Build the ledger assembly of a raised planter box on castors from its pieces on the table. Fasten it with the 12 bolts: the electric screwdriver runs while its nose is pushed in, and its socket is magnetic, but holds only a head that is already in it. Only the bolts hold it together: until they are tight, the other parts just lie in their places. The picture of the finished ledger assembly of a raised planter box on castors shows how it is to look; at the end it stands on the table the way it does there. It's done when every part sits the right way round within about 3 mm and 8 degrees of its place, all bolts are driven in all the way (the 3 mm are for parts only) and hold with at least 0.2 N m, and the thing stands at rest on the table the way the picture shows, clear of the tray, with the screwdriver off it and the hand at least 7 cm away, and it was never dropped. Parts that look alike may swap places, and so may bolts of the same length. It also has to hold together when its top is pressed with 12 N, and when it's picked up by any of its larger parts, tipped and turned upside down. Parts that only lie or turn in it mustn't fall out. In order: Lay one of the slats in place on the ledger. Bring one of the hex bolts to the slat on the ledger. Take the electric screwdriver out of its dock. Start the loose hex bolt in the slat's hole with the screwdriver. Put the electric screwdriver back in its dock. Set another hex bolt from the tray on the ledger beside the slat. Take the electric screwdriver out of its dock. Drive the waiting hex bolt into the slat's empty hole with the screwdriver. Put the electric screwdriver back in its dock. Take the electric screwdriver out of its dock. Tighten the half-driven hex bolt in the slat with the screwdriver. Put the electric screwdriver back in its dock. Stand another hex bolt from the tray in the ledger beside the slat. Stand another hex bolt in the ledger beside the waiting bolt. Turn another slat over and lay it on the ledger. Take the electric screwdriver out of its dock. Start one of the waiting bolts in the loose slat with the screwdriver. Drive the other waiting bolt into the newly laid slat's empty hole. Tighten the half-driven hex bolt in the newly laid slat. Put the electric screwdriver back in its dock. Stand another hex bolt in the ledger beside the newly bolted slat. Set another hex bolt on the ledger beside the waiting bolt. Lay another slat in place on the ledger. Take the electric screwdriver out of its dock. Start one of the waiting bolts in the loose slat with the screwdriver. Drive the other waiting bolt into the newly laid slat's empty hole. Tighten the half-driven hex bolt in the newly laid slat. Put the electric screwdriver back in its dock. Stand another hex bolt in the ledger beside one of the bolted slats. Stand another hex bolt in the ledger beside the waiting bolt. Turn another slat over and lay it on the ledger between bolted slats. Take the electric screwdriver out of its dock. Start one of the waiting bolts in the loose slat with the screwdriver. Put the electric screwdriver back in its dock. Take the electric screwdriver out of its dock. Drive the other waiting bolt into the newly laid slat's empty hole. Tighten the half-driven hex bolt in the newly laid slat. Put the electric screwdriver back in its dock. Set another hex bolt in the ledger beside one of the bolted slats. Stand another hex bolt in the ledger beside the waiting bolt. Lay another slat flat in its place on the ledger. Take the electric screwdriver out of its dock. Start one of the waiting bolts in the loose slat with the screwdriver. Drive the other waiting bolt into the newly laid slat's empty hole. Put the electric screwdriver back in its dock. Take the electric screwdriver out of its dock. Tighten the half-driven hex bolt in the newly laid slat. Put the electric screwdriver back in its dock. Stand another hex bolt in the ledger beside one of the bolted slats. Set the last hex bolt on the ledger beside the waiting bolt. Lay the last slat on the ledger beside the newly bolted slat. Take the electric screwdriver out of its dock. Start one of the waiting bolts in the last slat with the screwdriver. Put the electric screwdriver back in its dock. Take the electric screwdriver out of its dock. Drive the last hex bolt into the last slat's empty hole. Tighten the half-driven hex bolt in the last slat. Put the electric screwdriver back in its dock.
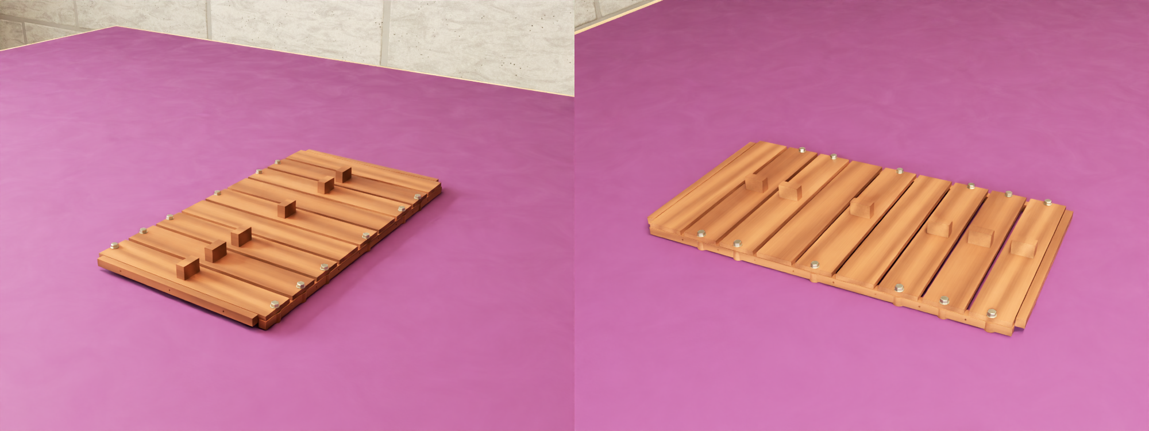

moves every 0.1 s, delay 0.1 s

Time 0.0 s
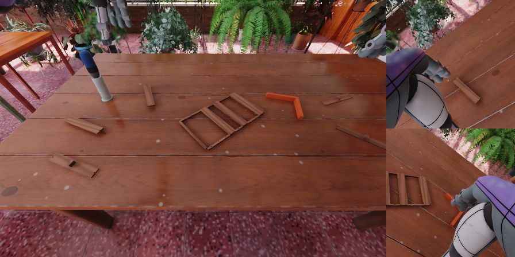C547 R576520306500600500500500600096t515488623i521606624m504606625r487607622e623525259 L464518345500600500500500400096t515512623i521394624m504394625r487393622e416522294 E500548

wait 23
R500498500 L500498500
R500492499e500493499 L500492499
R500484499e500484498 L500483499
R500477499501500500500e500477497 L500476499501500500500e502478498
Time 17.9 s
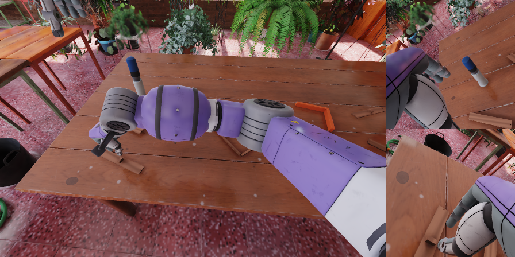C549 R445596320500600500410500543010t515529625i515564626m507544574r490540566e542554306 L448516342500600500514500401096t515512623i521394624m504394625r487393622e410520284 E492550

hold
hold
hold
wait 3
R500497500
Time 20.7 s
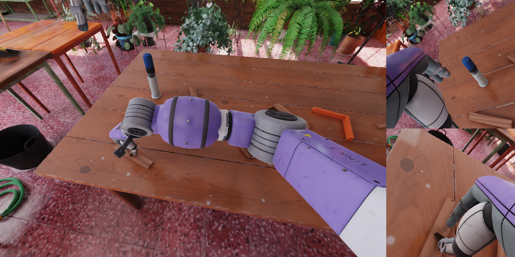C550 R449606323501600500412501548010t515529625i515564626m507544574r490540566e545558302 L454516345500600500509500400096t515512623i521394624m504394625r487393622e413520289 E495550

R499506500
R499506500
R499506500
R499506500
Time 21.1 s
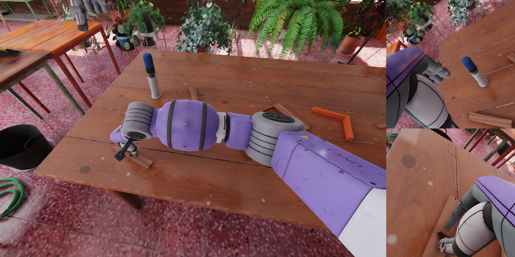C550 R449609323502600501412501548010t515529625i515564626m507544574r490540566e544559301 L454516345500600500509500400096t515512623i521394624m504394625r487393622e413520289 E495550

R499505500
R499505500
R500500500
hold
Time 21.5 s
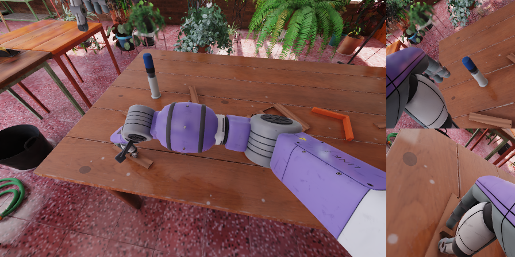C550 R448611323501600501412501548010t515529625i515563625m507544574r490540566e543560301 L454516345500600500509500400096t515512623i521394624m504394625r487393622e412520289 E495550

Ri500501500
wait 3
Rt501502500i500499500
Rt500504499i500497499
R500500500499500500500t501508498i501493498m500500498r500500498
Rt501511497i501490497m500500497r500500497
R500500500t501510498i501491498m500500497r500500497
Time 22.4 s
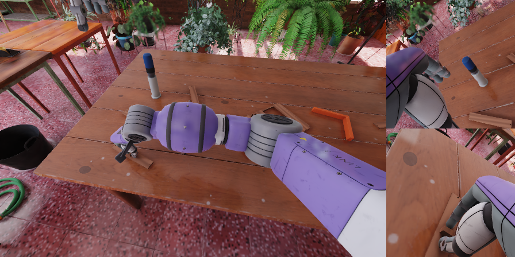C550 R448611323502600501412501548007t515531624i515562625m507544574r490540566e544560301 L454516345500600500509500400096t515512623i521394624m504394625r487393622e413520289 E495550

Rm500500497r500500497
Rt500506498m500500497r500500497
R501501500t500507498i501493498m500500497
Rm500500497r500500497
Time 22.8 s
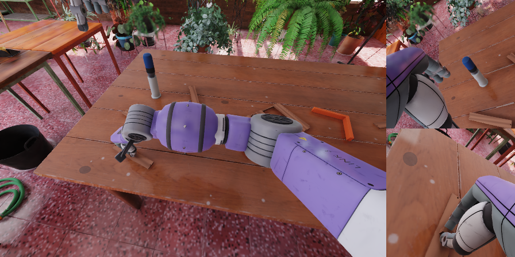C550 R448611323502600500412501548000t516538623i516557624m507544570r490541562e544560301 L454516345500600500509500400096t515512623i521394624m504394625r487393622e413520289 E495550

Rm500500497
R500501500i501492498m500500497r500501497
Rm500500497
Rt501507498m500500497r500501498
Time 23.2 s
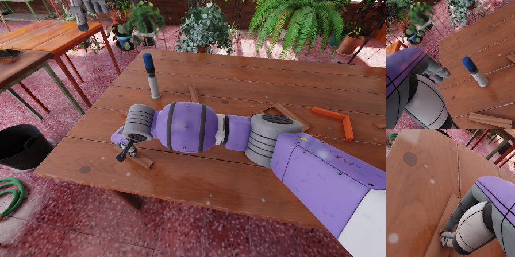C550 R448611323502600500412501548000t515538623i516557624m507544566r490541558e544560301 L454516345500600500509500400096t515512623i521394624m504394625r487393622e413520289 E495550

Rt501508498m500501498r500501499
Rr500501499
Rr500501499
hold
Ri502491497
R500500500
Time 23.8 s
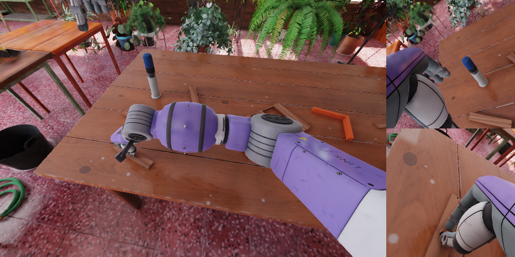C550 R448611323502600500412501548000t516538624i516556625m507545563r490543556e544560301 L454516345500600500509500400096t515512623i521394624m504394625r487393622e413520289 E495550

R501497500
R501494499
R500490500t501509497i501491497
R500486500
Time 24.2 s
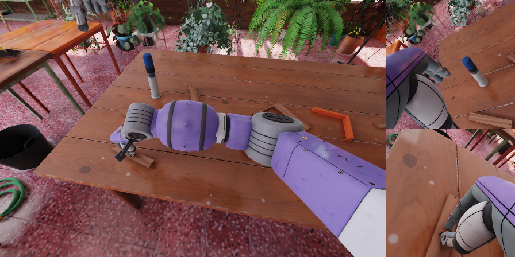C550 R449609323502600500412501548000t516538624i517556625m507545563r490543555e544559301 L454516345500600500509500400096t515512623i521394624m504394625r487393622e413520289 E495550

R500485500
R500486500
hold
hold
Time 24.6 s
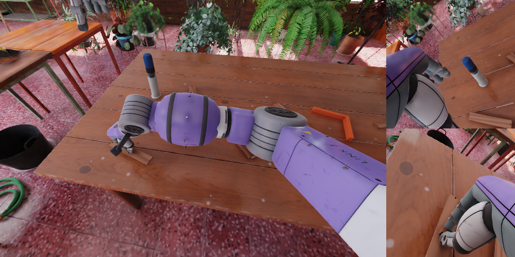C550 R449604323502600500412501548000t516538624i517556625m507545563r490543555e544557303 L454516345500600500509500400096t515512623i521394624m504394625r487393622e413520289 E495550

hold
R499500500
hold
hold
hold
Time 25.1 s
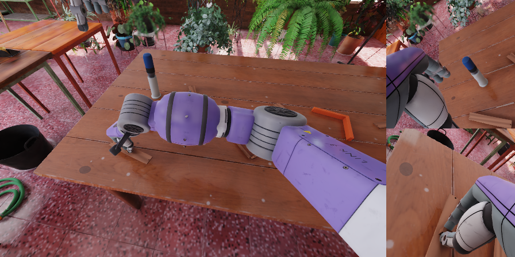C550 R448603323502600500412501548000t516538624i517556625m507545563r490543555e544556303 L454516345500600500509500400096t515512623i521394624m504394625r487393622e413520289 E495550

R501499500
R503493499
R507486499
R521488499500502500500
R536493499500504500500
